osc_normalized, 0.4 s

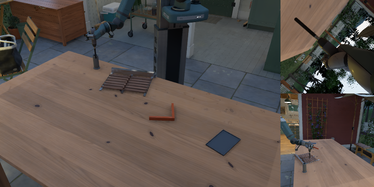R 258 -720 272, -33 -94 -11, 94 -32 -9, 0, tips 35 63 103, 20 37 69, 5 35 70. Base. Camera 1869 -764 880, -81 20 -55, 25 97 -1

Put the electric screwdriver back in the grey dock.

[-0.455, 0.073, 0.000, 0.013, 0.003, -0.150, 1.00, 0.000, 0.000, 0.000, 0.000, 0.000, 0.000, 0.000, 0.000, 0.000, 0.000, 0.000, 0.000]
